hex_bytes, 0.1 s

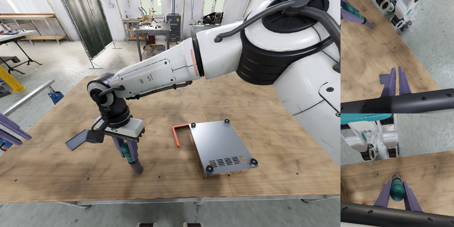R -148 400 186, -3 99 -13, -97 1 26, 33. L -421 273 176, 0 100 1, -50 1 -87, 9. Base. Head 0 45. Camera 552, 0 71 71, 100 0 0

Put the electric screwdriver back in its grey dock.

800800800800800800901800800800800800800ECF800800800800800
